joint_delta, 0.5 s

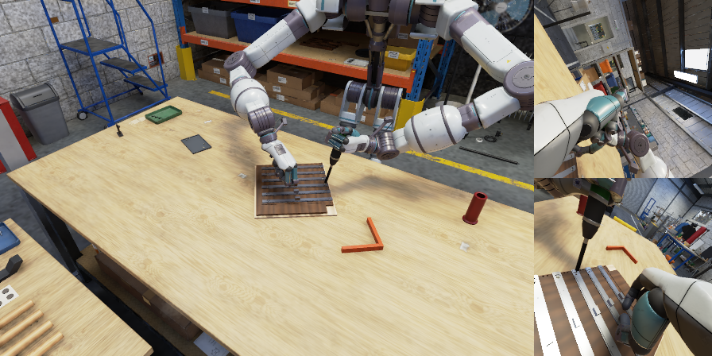R joints 61 44 -61 97 70 -52 -20, 677 -120 60, 0 1 -100, 49 87 1, 1, tips 24 43 133, 27 74 135, 8 54 93. L joints 87 46 -121 113 -88 -54 -114, 565 -26 255, 1 -97 25, -100 -1 -3, 0, tips 71 -123 96, 31 -48 88, 7 -44 81. Torso joints 521. Base. Camera 1591 313 844, -70 -39 -60, -47 88 -3

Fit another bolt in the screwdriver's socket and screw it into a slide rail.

R500500500500500500500499t500500500i500500500m500500500 L498497501499503503494500t500500500i500499497m500498496 B500500500
